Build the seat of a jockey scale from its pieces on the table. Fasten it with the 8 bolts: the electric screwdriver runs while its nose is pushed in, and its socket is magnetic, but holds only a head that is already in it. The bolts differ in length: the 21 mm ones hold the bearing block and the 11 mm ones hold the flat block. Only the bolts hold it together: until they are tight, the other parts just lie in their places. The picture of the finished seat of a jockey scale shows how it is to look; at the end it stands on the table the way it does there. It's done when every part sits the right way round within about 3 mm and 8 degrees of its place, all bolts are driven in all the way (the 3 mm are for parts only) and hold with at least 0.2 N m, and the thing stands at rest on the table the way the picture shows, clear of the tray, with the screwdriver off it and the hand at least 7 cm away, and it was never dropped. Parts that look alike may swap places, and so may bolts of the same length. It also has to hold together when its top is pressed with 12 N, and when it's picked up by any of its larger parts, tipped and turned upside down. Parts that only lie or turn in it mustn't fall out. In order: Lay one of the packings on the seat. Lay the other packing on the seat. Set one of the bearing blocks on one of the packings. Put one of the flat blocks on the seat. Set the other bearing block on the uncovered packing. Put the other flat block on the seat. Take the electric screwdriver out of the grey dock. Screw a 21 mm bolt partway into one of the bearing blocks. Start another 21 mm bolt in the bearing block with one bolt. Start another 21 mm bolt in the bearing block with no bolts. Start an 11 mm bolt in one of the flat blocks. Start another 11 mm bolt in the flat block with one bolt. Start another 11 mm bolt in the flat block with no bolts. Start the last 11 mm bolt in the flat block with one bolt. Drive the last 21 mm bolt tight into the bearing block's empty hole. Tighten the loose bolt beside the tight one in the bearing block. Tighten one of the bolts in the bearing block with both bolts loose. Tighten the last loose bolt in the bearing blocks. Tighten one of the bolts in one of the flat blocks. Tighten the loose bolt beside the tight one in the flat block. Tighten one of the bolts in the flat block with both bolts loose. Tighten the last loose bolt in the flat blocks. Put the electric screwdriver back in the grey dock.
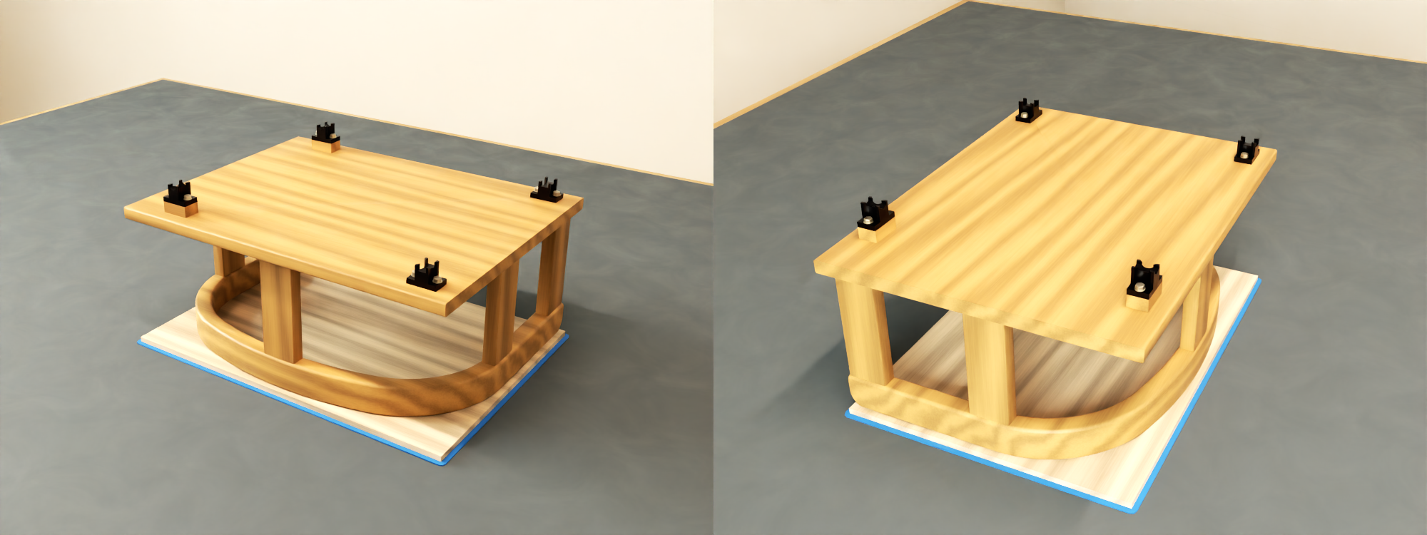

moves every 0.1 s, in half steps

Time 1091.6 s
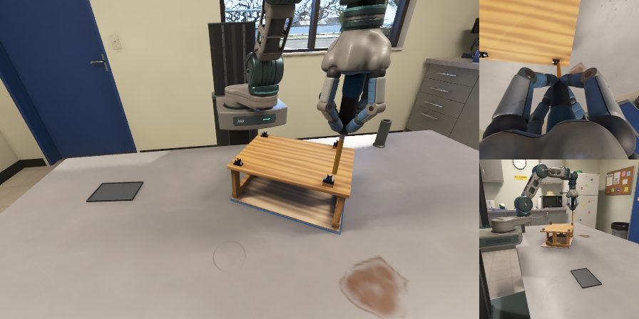C530 R547537351502600496541495409016t500483654i517500655m500518655r483500655e526469423

R498508501t501518489i472501481m503466473r530501478
Ri472501481m503466473r530501479
R500500500i472501481m503466473r530501479
Ri472501481m503466473r530501479
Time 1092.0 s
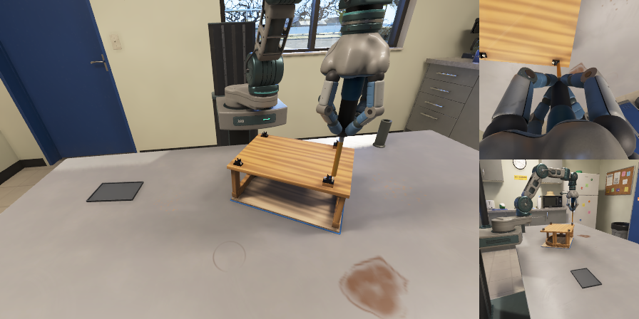C530 R547538351502600496541495409016t500483654i517500655m500518655r483500655e526469423

Rt501518489i472501481m503466473r530501478
Rt501518489i472501481m503466473r530501478
Rt501518489i472501481m503466473r530501478
Ri472501481m503466473r530501479
Ri472501481m503466473r530501479
Ri472501481m503466473r530501479
Rt501518489i472501481m503466473r530501478
R498500501t501518489i472501481m503466473r530501478
R498502501t501518489i472501481m503466473r530501478
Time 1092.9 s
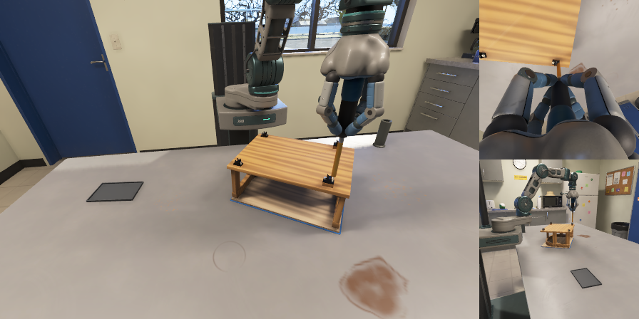C530 R547538351502600496541495409016t500483654i517500655m500518655r483500655e526469423

R498504501i472501481m503466473r530501479
R498506501i472501481m503466473r530501479
Ri472501481m503466473r530501479
Ri472501481m503466473r530501479
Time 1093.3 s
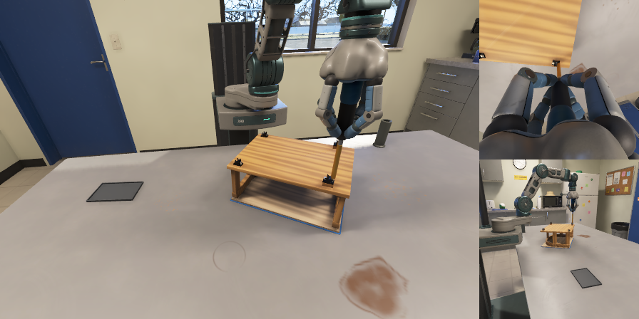C530 R547540351502600496541495409016t500483654i517500655m500518655r483500655e526469423

Ri472501481m503466473r530501479
Ri472501481m503466473r530501479
Ri472501481m503466473r530501479
Ri472501481m503466473r530501479
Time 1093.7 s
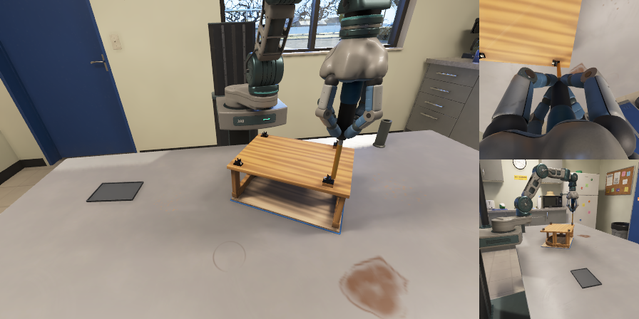C530 R547540351502600496541495409016t500483654i517500655m500518655r483500655e526469423

R500500500t501518489i472501481m503466473r530501479
Rt501518489i472501481m503466473r530501479
R500500500t501518489i472501481m503466473r530501479
Rt501518489i472501481m503466473r530501479
Rt501518489i472501481m503466473r530501479
Rt501518489i472501481m503466473r530501479
Rt501518489i472501481m503466473r530501479
R498500501t501518489i472501481m503466473r530501479
